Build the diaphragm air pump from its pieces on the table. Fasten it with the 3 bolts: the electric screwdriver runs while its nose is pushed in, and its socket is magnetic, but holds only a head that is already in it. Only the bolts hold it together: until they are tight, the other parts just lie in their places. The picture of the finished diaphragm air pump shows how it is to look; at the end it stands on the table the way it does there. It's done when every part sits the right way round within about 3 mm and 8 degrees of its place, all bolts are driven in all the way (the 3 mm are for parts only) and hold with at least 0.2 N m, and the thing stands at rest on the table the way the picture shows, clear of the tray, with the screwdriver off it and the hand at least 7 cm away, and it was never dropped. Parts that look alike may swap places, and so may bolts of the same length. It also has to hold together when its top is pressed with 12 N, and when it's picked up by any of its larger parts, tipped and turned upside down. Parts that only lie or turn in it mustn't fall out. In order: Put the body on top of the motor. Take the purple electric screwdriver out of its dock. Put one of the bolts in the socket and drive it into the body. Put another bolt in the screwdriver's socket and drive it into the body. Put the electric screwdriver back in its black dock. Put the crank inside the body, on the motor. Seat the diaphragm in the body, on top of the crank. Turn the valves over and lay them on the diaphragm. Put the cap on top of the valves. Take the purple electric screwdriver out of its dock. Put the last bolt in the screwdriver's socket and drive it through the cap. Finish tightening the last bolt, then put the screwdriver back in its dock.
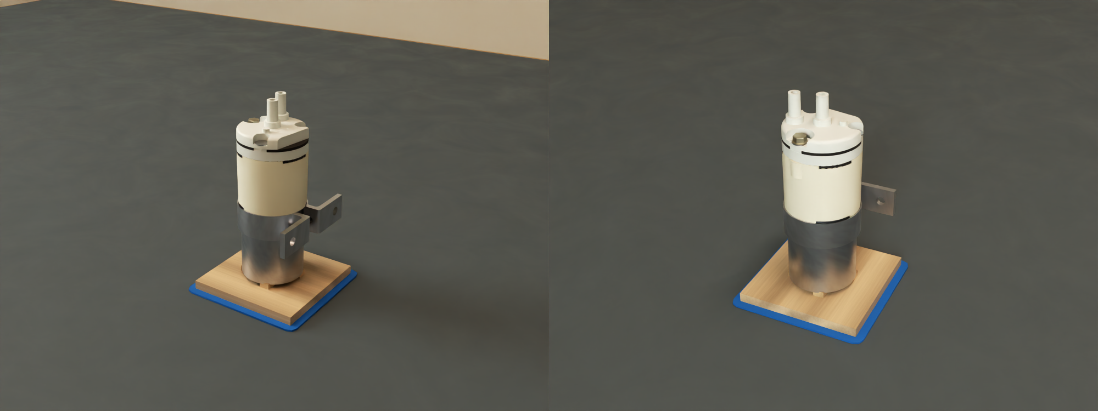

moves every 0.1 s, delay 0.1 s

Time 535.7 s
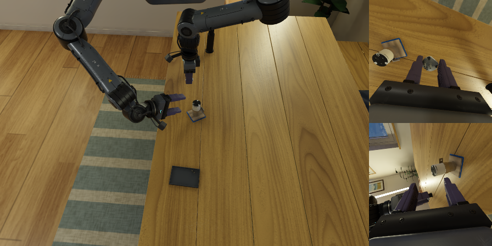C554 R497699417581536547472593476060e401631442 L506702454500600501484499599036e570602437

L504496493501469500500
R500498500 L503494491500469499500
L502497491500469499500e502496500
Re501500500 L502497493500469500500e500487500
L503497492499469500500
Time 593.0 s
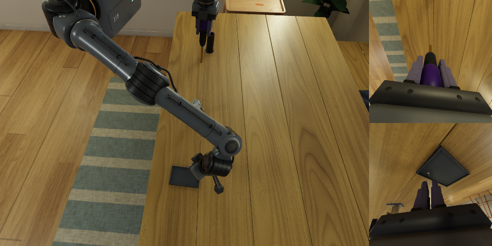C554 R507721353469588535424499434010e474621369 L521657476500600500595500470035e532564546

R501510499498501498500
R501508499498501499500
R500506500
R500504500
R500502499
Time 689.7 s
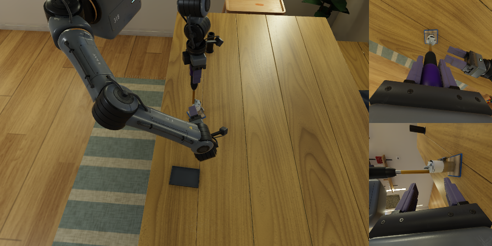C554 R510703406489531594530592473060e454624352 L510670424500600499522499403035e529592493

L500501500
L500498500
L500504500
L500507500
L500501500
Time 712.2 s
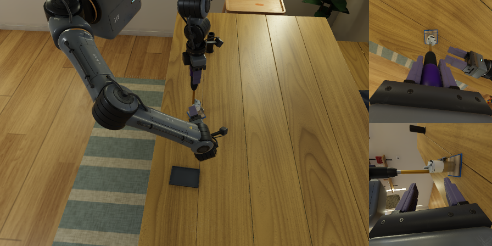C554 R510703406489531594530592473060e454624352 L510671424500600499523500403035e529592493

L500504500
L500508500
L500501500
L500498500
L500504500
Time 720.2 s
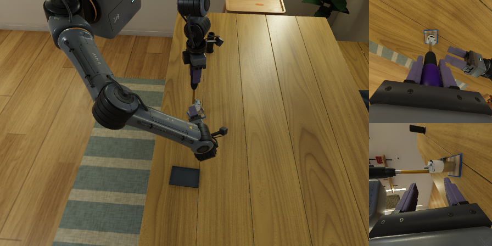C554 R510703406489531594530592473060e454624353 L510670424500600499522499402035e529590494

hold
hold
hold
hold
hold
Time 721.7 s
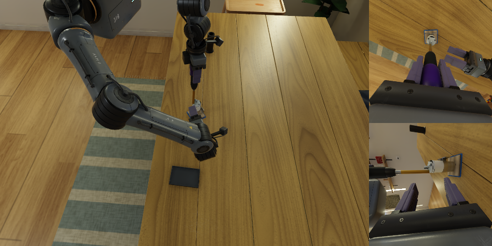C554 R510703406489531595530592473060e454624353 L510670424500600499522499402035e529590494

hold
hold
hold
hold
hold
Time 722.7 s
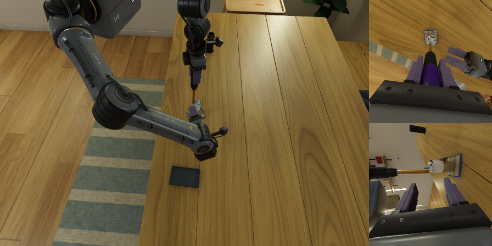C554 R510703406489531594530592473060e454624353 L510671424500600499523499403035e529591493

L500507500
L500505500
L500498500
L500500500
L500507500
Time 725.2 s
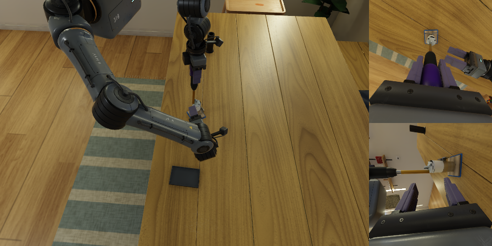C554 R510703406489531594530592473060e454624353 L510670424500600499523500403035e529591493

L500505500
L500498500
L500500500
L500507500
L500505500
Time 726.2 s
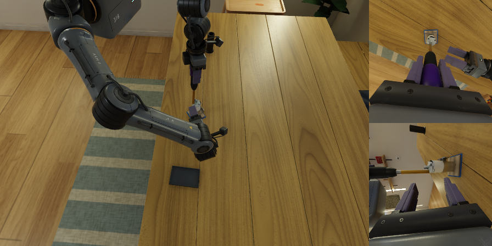C554 R510703406489531594530592473060e454624353 L510671424500600499522499403035e529591493

L500500500
L500507500
L500505500
L500498500
L500500500
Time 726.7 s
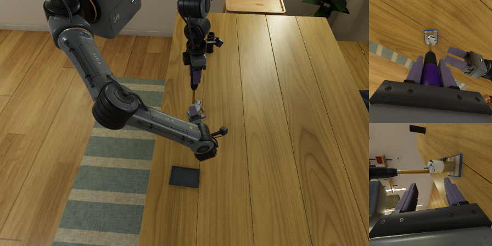C554 R510703406489531594530592473060e454624353 L510671424500600499523500403035e529591493

L500507500
L500505500
L500498500
L500500500
L500507500
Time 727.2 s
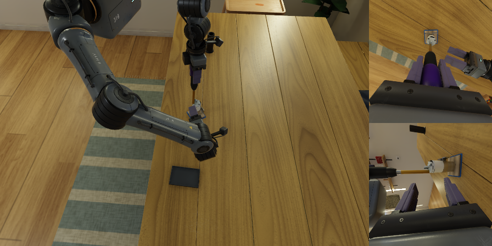C554 R510703406489531594530592473060e454624353 L510670424500600499523499403035e529591493

L500505500
L500498500
L500500500
L500507500
L500505500
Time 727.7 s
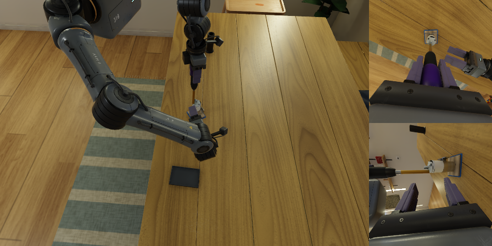C554 R510703406489531594530592473060e454624353 L510671424500600499522499403035e529591494

L500498500
L500501500
L500507500
L500505500
L500498500
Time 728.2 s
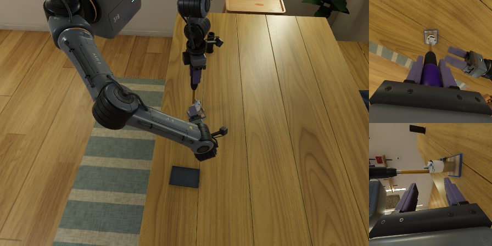C554 R510703406489531594530592473060e454624353 L510671424500600499522499403035e529591493

L500500500
L500507500
L500505500
L500498500
L500500500
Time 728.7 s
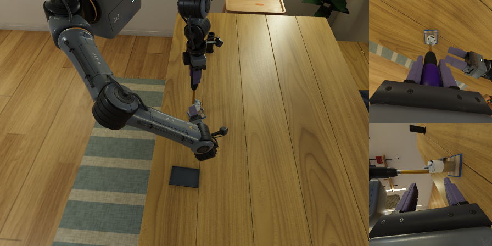C554 R510703406489531594530592473060e454624353 L510671424500600499523499403035e529591493

L500507500
L500505500
L500498500
L500500500
L500507500
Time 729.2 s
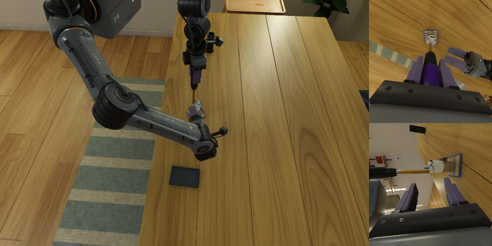C554 R510703406489531594530592473060e454624353 L510670424500600499523499403035e529591493

L500505500
L500498500
L500501500
L500507500
L500505500
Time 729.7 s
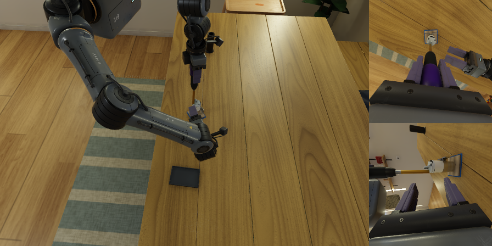C554 R510703406489531594530592473060e454624353 L510671424500600499522499403035e529591494

L500498500
L500500500
L500507500
L500505500
L500498500
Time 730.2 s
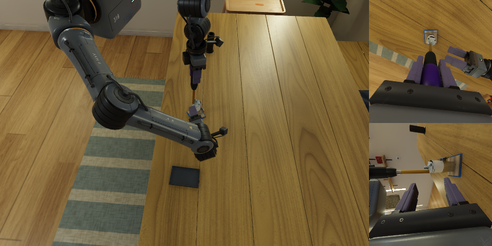C554 R510703406489531594530592473060e454624353 L510671424500600499522499403035e529592493

L500497500
L500499500
hold
hold
Le499496500
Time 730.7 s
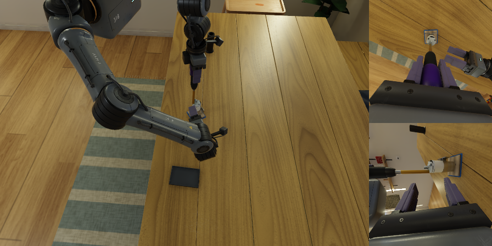C554 R510703406489531594530592473060e454624352 L510670425500600499522499402035e529591494

hold
hold
hold
hold
hold
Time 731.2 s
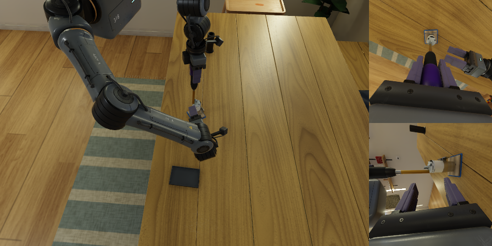C554 R510703406489531594530592473060e454624352 L510670424500600499522499402035e529590494

L500503500
L500508500
L500506500
L500498500
L500500500
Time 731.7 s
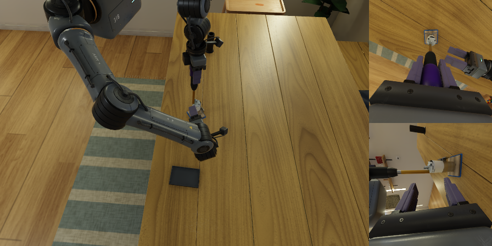C554 R510703406489531594530592473060e454624352 L510671424500600499523500403035e529591493

L500507500
L500506500
L500498500
L500499501
L500507501
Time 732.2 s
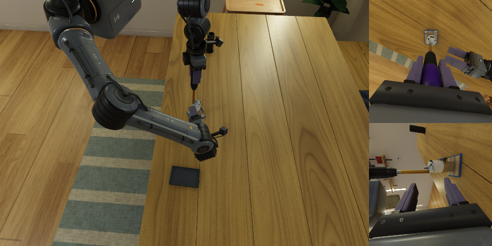C554 R510703406489531594530592473060e454624352 L510670424500600499523500403035e529590493

L500506500
L500498500
L500499500
L500507500
L500506500
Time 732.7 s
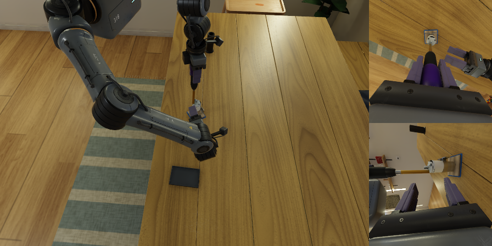C554 R510703406489531594530592473060e454624352 L510670424500600499522499403035e529591494

L500498500
L500500500
L500507500
L500506500
L500498500
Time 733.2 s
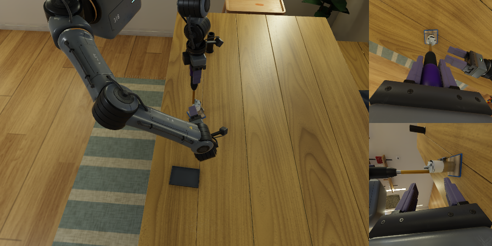C554 R510703406489531594530592473060e454624352 L510671424500600499522499403035e529591493

L500500500
L500507500
L500506500
L500498500
L500499501
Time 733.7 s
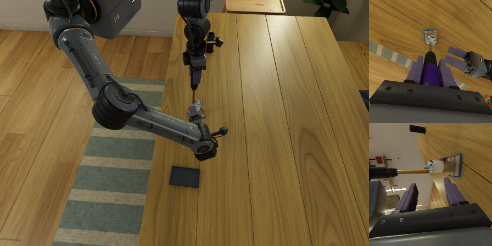C554 R510703406489531594530592473060e454624352 L510671424500600500523500403035e529591493

L500507500
L500506500
L500498500
L500500500
L500507500
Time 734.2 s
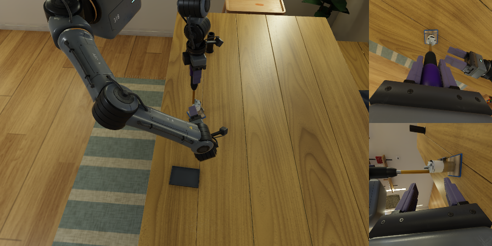C554 R510703406489531594530592473060e454624352 L510671424500600499523499403035e529591493

L500506500
L500498500
L500500500
L500507500
L500506500
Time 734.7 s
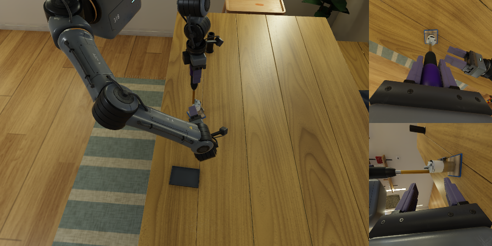C554 R510703406489531594530592473060e454624352 L510671424500600499522499403035e529591493

L500498500
L500500500
L500507500
L500506500
L500498500
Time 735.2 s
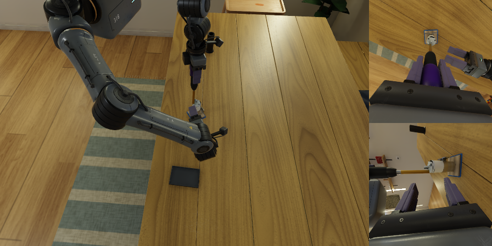C554 R510703406489531594530592473060e454624352 L510671424500600499522499403035e529591493

L500500500
L500507500
L500506500
L500498500
L500499500
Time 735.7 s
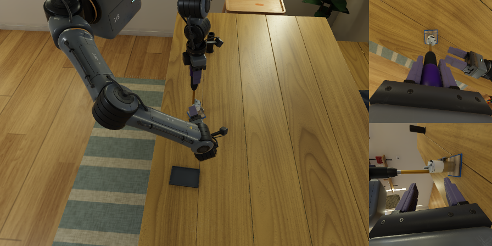C554 R510703406489531594530592473060e454624352 L510671424500600499523500403035e529591493

L500507500
L500506500
L500498500
L500500500
L500507500
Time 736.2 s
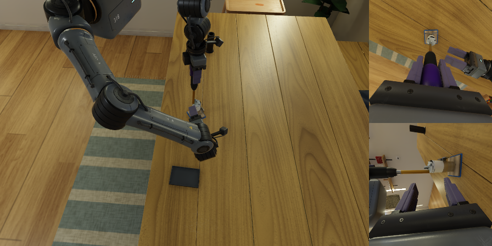C554 R510703406489531594530592473060e454624352 L510671424500600499523499403035e529591493

L500506500
L500498500
L500499500
L500507500
L500506500
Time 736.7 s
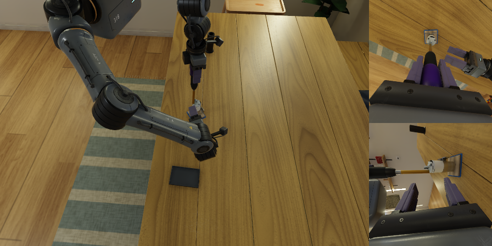C554 R510703406489531594530592473060e454624352 L510670424500600499522499403035e529591494

L500498500
L500500500
L500507500
L500505500
L500498500
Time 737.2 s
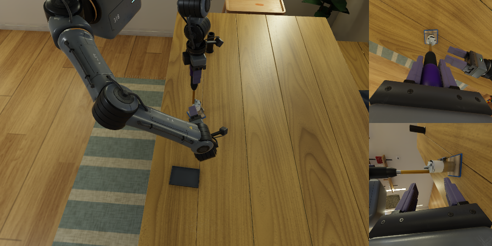C554 R510703406489531594530592473060e454624352 L510671424500600499522499403035e529592493

L500500500
L500507500
L500506500
L500498500
L500499500
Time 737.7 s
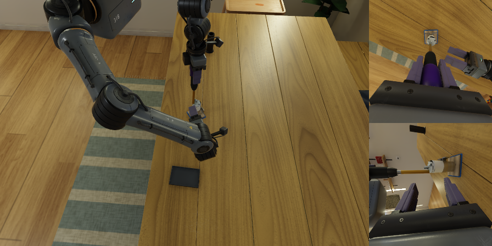C554 R510703406489531594530592473060e454624352 L510671424500600499523500403035e529592493

L500507500
L500506500
L500498500
L500500500
L500507500
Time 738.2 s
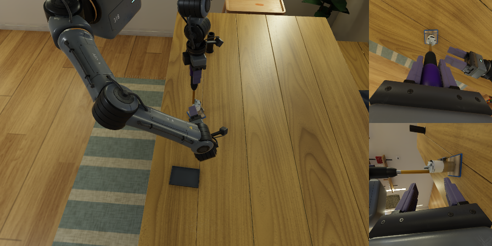C554 R510703406489531594530592473060e454624352 L510671424500600499523499403035e529591493

L500505500
L500498500
L500500500
L500507500
L500506500
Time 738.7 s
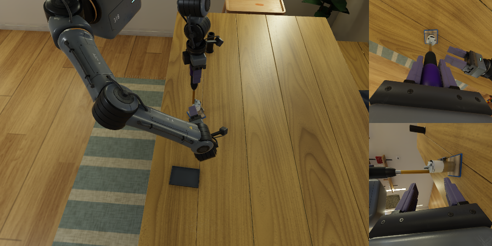C554 R510703406489531594530592473060e454624352 L510671424500600499522499403035e529591494

L500498500
L500499500
L500507500
L500506500
L500498500
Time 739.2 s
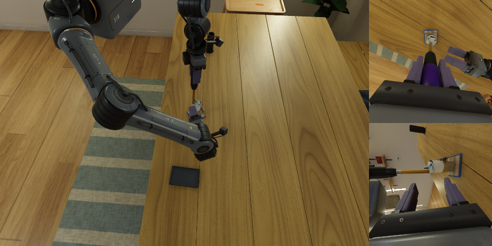C554 R510703406489531594530592473060e454624352 L510671424500600499522499403035e529592493

L500496500
hold
hold
hold
Le499496500
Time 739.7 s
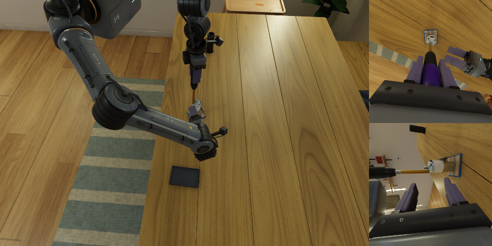C554 R510703406489531595530592473060e454624352 L510670425500600499522499402035e529591494

L500502500
L500507500
hold
L500499500
hold
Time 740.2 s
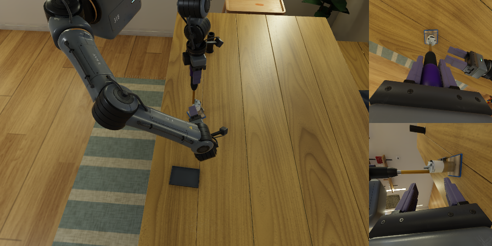C554 R510702406489531594530592473060e454624352 L510671424500600499523500403035e529591493

L500507500
L500507500
L500499500
hold
L500506501
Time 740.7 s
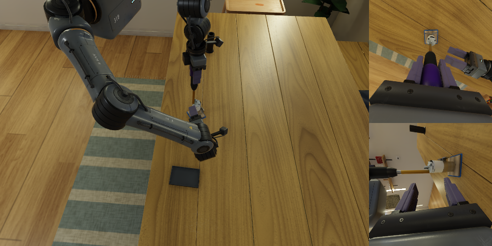C554 R510703406489531594530592473060e454624352 L510671424500600500523500403035e529591493

hold
L500499500
hold
L500506500
hold
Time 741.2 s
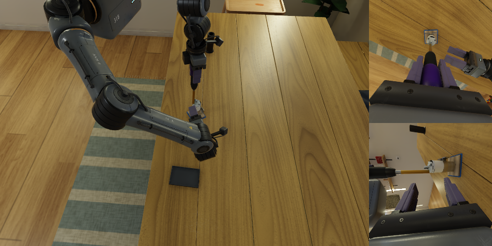C554 R510703406489531594530592473060e454624352 L510670424500600499522499403035e529591494

L500499500
hold
L500506500
hold
L500499500
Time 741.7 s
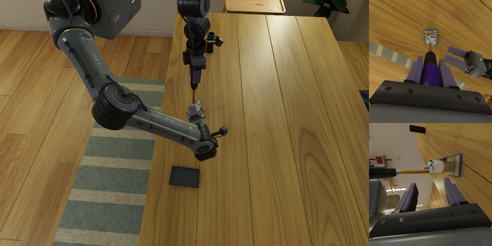C554 R510703406489531594530592473060e454624352 L510671424500600499522499403035e529591493

hold
L500506501
hold
L500499500
hold
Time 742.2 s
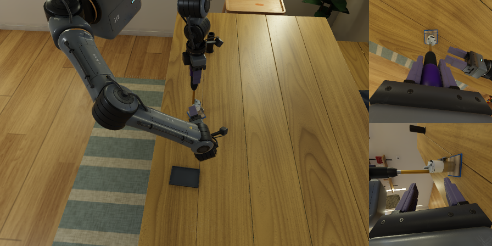C554 R510703406489531594530592473060e454624352 L510671425500600499523499403035e529591494

L500506500
hold
L500499500
hold
L500506500
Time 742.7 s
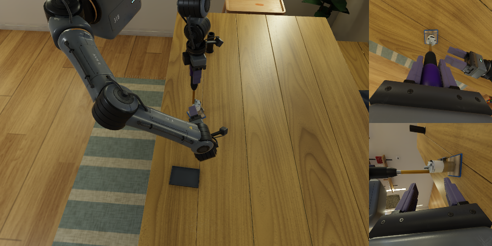C554 R510703406489531594530592473060e454624352 L510671424500600499523499403035e529591493

hold
L500499500
hold
L500506501
hold
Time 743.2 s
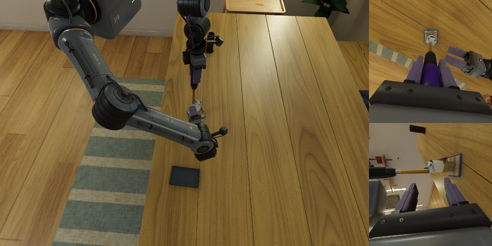C554 R510703406489531594530592473060e454624352 L510670424500600499522499403035e529591494

L500499500
hold
L500506500
hold
L500499500
